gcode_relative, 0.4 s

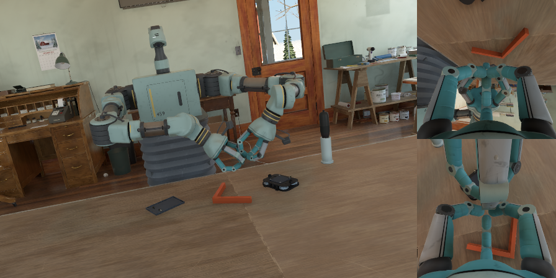R 493 215 864, 18 72 -67, 76 -54 -37, 9, tips 0 -13 132, 11 7 132, -10 6 132. L 496 232 884, -15 -57 -81, 91 25 -34, 0, tips 0 8 133, 7 -4 133, -7 -4 133. Base. Camera 1581 8 1247, -97 9 -24, 13 98 -15

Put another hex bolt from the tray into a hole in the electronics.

T1 G91 G1 X-2.1 Y-8.0 Z8.0 A0.0 B0.0 C0.0 S11.6
T2 G91 G1 X1.4 Y2.6 Z3.8 A9.6 B17.9 C30.2 S0.0
